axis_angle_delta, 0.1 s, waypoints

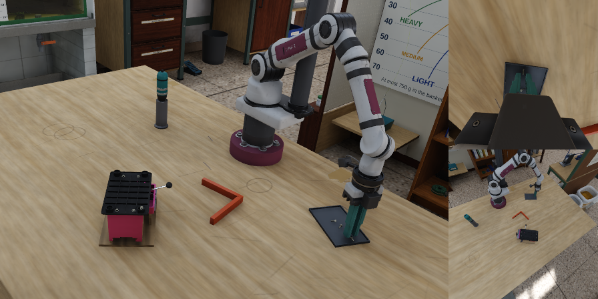R 118 428 22, 0 0 -100, 91 -41 0, 10. Camera 973 785 699, -63 -60 -49, -72 68 9

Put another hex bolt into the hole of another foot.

position: 0.0 0.0 -0.6
